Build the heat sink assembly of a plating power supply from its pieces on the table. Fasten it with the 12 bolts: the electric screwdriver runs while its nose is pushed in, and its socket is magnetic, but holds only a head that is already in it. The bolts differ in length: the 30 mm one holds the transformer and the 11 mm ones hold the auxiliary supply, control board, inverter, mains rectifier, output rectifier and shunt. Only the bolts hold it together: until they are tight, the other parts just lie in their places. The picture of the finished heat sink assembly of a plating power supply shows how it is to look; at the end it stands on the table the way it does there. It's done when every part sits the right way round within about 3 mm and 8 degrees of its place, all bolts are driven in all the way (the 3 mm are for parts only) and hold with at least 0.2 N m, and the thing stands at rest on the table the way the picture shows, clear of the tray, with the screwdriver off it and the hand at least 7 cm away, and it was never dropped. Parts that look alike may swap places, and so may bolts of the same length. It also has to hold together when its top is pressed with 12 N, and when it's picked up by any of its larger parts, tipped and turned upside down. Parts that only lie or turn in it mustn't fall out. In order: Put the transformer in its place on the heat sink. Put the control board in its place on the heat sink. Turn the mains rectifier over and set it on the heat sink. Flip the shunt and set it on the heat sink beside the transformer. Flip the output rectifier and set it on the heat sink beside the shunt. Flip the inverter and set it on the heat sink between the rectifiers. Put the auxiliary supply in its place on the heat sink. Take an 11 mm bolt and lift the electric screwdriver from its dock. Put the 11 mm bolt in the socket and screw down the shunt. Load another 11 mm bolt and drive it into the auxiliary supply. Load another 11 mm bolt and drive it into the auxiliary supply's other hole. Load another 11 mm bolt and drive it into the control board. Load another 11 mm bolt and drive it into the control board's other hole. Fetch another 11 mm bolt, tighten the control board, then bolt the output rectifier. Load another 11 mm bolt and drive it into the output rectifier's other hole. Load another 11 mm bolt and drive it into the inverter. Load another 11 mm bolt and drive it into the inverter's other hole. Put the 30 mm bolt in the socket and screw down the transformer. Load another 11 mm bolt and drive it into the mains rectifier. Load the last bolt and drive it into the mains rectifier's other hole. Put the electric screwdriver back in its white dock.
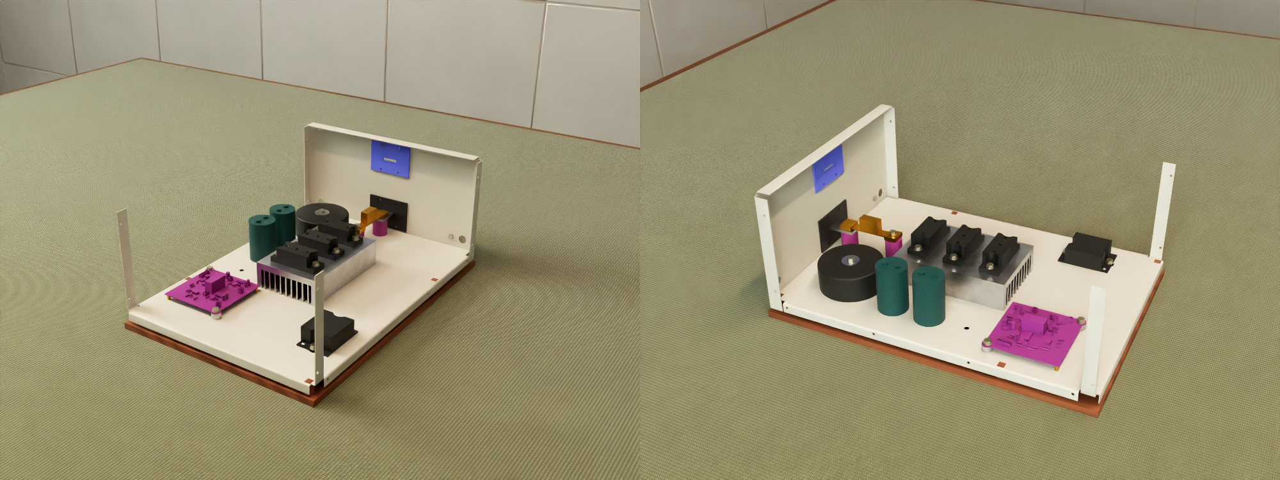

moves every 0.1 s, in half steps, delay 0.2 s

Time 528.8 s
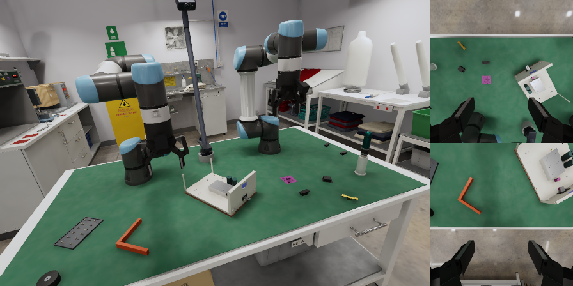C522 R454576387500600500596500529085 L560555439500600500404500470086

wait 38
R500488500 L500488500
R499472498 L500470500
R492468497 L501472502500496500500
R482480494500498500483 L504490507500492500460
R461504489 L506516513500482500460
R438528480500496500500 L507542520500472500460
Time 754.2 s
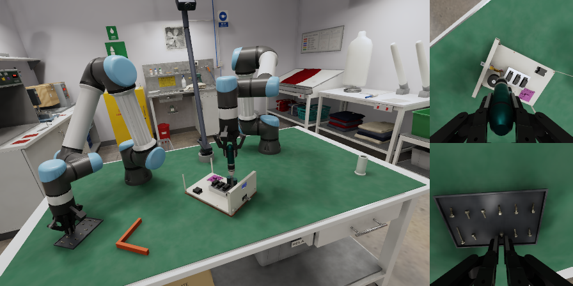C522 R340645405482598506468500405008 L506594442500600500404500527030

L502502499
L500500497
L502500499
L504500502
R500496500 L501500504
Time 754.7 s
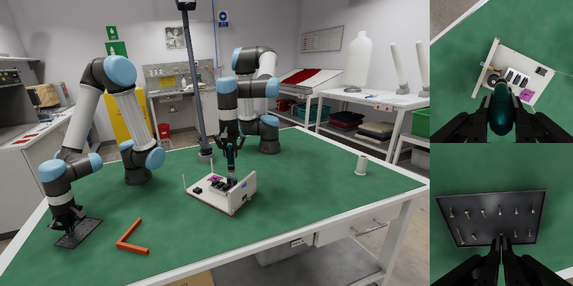C522 R340645405482598506468500405002 L505594442500600500404500527030

R500488500 L497500503
R500482500 L496500501
R500480500 L496500498
R500486500 L499500496
L502500496
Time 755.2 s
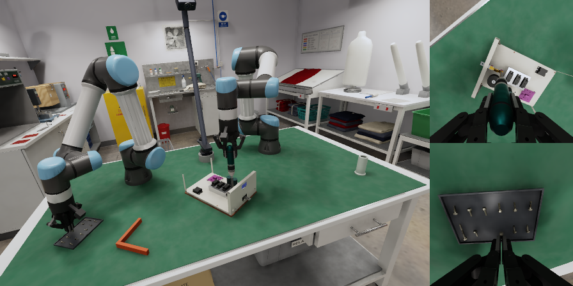C522 R340643405482598506468500405002 L505594443500600500404500527030

hold
L501500502
L500500503
hold
hold
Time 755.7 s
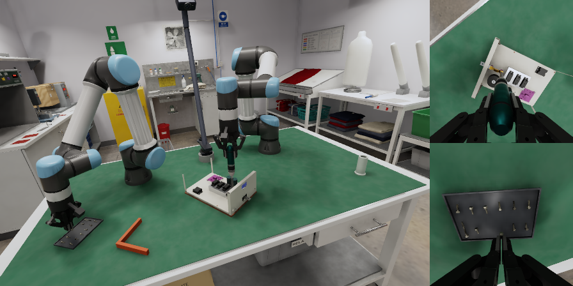C522 R340641405482598506468500405002 L506594442500600500404500527030

hold
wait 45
R500496500 L500502500
R503484500 L500504500
R507474502500498497500 L500506500
R517468507499498490500 L500508500
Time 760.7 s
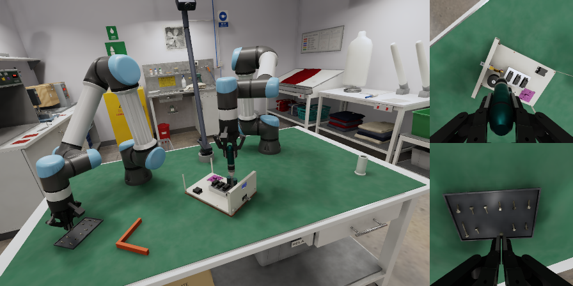C522 R341641405482598506468500405002 L505594442500600500404500527030

R528468510500498484500 L500510500
R542470514500496479500
R550476518499496474500
R554480519496496471500
R552486521498496470500 L500508500
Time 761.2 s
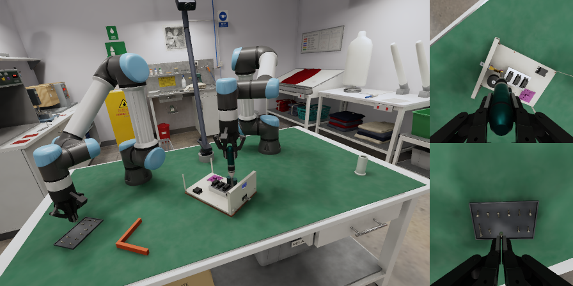C522 R348633408494600505471503404002 L505595442500600500404500527030

R551488519499496472500
R554488519499496472500
R554490519498494470500
R554490519496494471500
R551490519496496471500 L500508500
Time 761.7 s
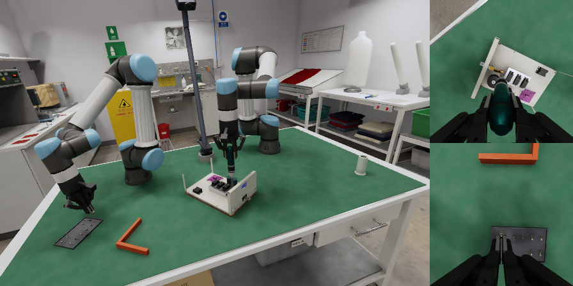C522 R363629413519598503476507403002 L505595442500600500404500527030

R552490521496496471500
R554492519496496471500
R554490519496496471500
R551490519496494471500
R551490519496494471500 L500508500
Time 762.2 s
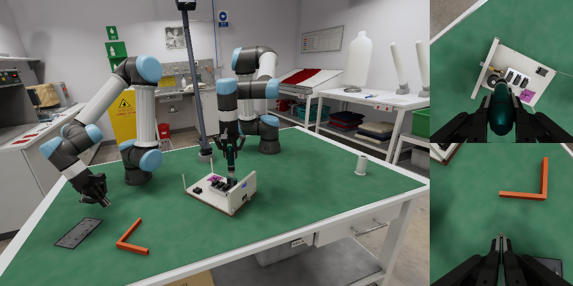C522 R377626418543590500482509402002 L505595442500600500404500527030

R551490519496496471500
R552490521495496473500
R551490519495496473500
R551490519495496473500 L501508502
R554490519493498471500
